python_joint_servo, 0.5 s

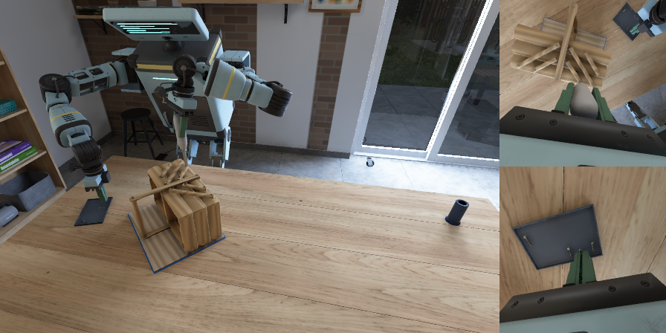R joints 115 27 -120 86 -87 60 -52, 531 -170 794, 1 0 -100, -94 -34 0, 2. L joints 111 43 -64 116 91 -100 32, 461 160 1078, 19 -16 -97, -65 -76 0, 33. Torso joints 429. Base. Camera 1212 565 1468, -82 -18 -54, -21 98 0
right.servo_j([2.012, 0.473, -2.103, 1.508, -1.519, 1.053, -0.900])
right.gripper.move(0.002)
left.servo_j([1.930, 0.749, -1.119, 2.029, 1.580, -1.743, 0.554])
left.gripper.move(0.033)
torso.move(0.429)
base.move(0.000, 0.000, 0.000)

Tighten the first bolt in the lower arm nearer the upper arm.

right.servo_j([2.010, 0.471, -2.101, 1.500, -1.515, 1.055, -0.906])
right.gripper.move(0.004)
left.servo_j([1.916, 0.750, -1.131, 2.034, 1.557, -1.727, 0.549])
left.gripper.move(0.000)
